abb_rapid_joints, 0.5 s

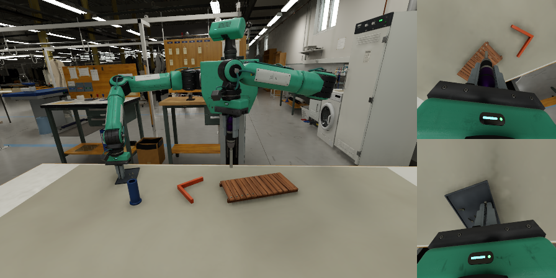R joints 89 68 -123 92 -92 56 12, 523 -505 15, 0 0 -100, 23 -97 0, 4. L joints 87 21 -78 85 87 -101 30, 632 55 292, 0 0 -100, -55 -83 0, 29. Torso joints 647. Base. Camera 1316 118 515, -92 -20 -33, -19 98 -4
T_ROB_R: MoveAbsJ [88.9,68.3,-122.9,92.4,-92.1,56.0,11.8], vmax, fine, tool0;
T_ROB_R: g_MoveTo 4.0;
T_ROB_L: MoveAbsJ [87.5,20.9,-78.0,85.4,86.8,-100.6,30.4], vmax, fine, tool0;
T_ROB_L: g_MoveTo 29.3;
Set_torso [646.6];
Set_base [0.0,0.0,0.0];

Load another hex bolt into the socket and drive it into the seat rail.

T_ROB_R: MoveAbsJ [88.9,68.3,-122.9,92.4,-92.0,56.2,11.8], vmax, fine, tool0;
T_ROB_R: g_MoveTo 1.0;
T_ROB_L: MoveAbsJ [87.5,20.9,-77.9,85.4,86.8,-100.7,30.4], vmax, fine, tool0;
T_ROB_L: g_MoveTo 0.3;
Set_base [0.0,0.1,0.0];
